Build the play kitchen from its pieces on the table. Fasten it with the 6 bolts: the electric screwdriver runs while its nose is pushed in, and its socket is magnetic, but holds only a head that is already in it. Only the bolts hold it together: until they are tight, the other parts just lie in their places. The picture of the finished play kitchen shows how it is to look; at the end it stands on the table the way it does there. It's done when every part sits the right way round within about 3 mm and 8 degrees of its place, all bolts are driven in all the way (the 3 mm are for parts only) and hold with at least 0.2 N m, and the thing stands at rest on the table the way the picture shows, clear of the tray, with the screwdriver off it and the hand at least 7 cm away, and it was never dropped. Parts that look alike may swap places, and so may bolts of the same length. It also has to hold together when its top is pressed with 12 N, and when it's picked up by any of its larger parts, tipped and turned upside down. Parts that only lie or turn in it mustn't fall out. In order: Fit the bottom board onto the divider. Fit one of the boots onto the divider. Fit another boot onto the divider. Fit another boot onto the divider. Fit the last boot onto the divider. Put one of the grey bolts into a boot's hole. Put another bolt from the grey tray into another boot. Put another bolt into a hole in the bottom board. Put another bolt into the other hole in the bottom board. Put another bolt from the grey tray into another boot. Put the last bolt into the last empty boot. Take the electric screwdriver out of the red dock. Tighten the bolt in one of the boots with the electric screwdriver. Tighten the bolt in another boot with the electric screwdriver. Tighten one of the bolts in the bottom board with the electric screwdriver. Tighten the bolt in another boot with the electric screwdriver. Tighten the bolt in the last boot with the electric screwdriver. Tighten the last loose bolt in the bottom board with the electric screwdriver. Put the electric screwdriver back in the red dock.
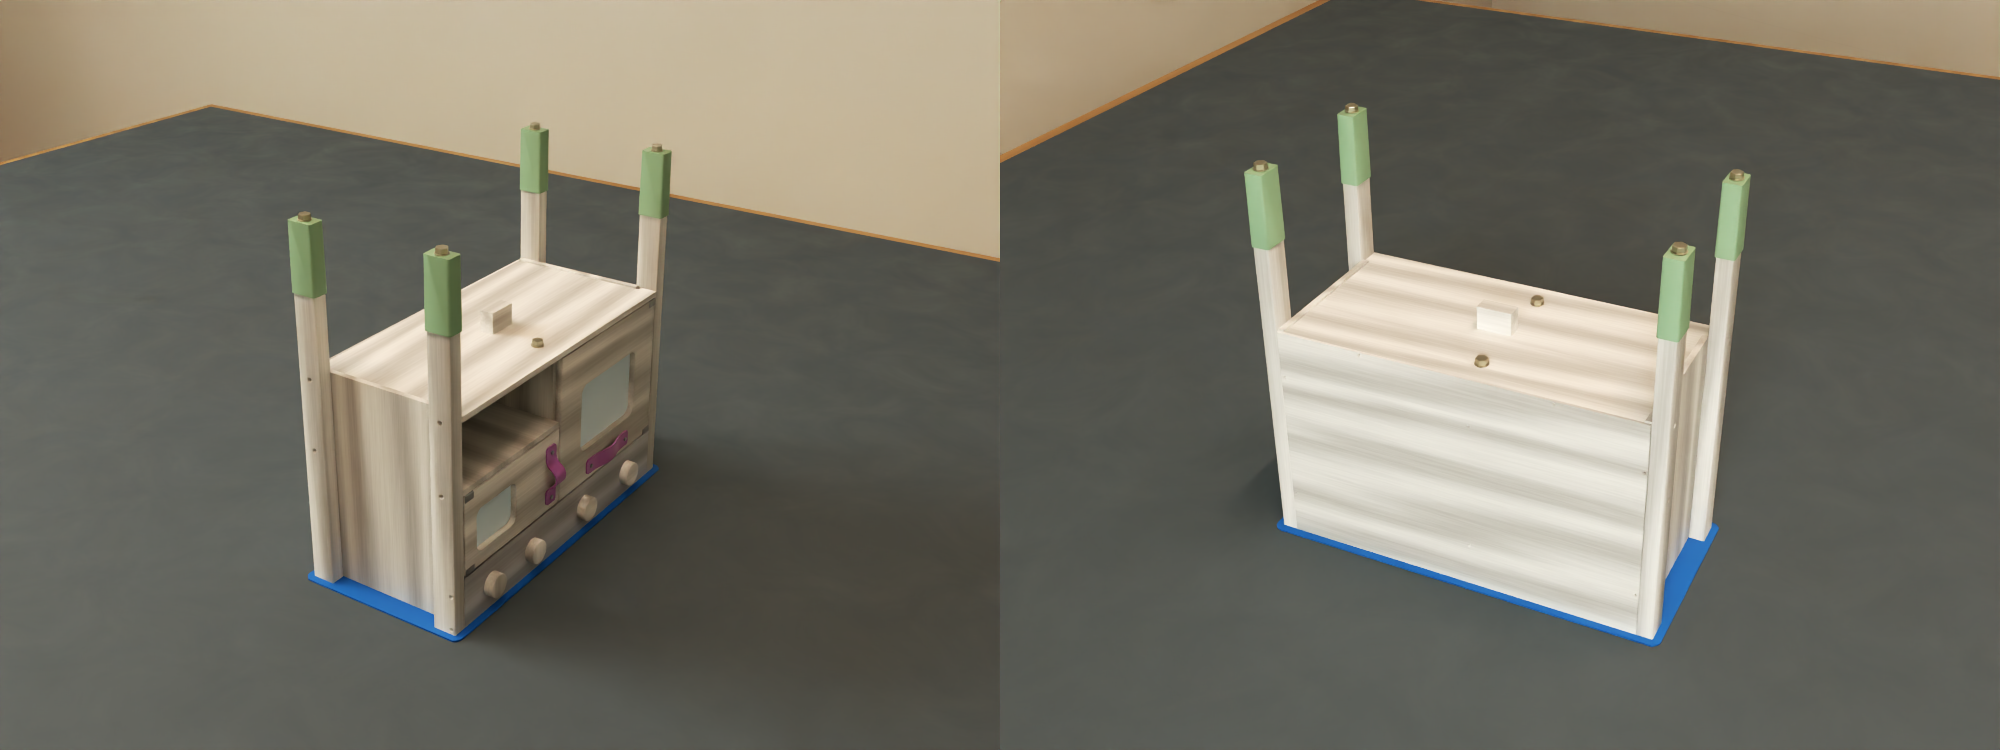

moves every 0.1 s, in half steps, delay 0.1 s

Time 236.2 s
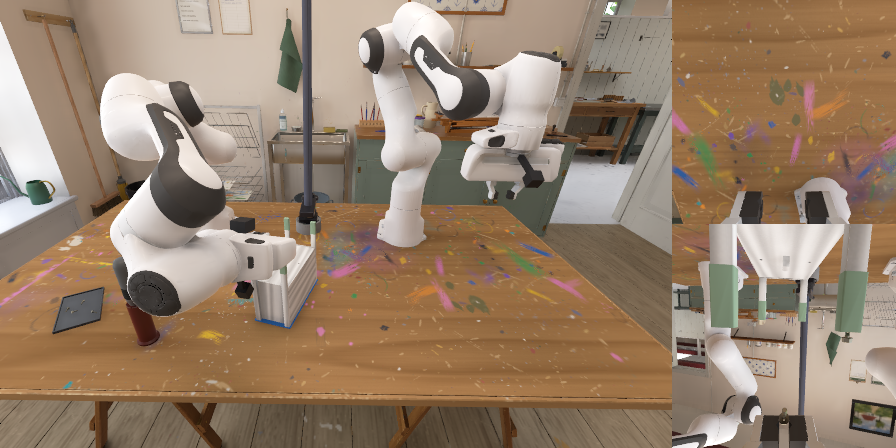C527 R463589399527521594404504527006e396533444 L597573419501600499400501502027e544491524

R540542499504502497500
R520536501
R508528501
R504514501
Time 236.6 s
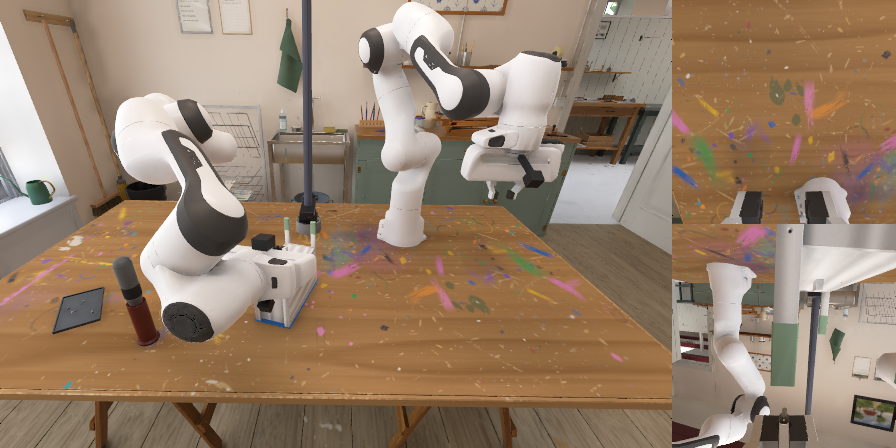C527 R471597399528518594404505527006e400543440 L597573419501600499400501502027e544491524

R500506500
hold
hold
hold
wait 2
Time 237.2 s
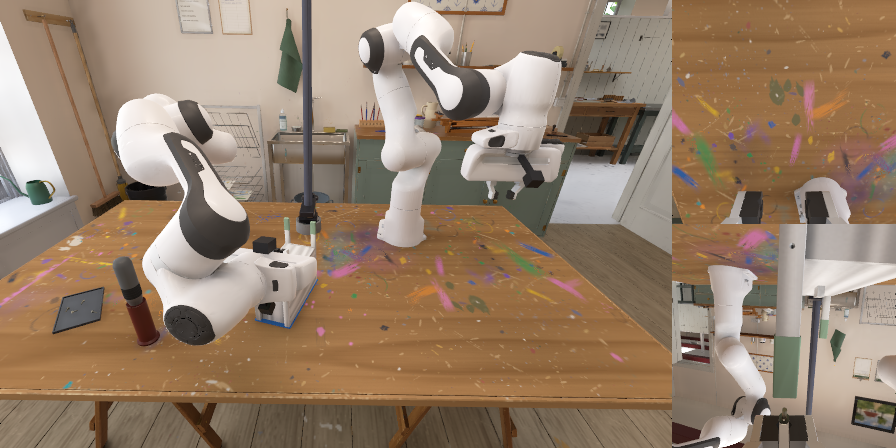C527 R471598399528519594404505528006e401543440 L597573419501600499400501502027e544491524

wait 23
R502504500503502504500
R502506500503504508500
R500508502
R500506500500500502500
R500506500
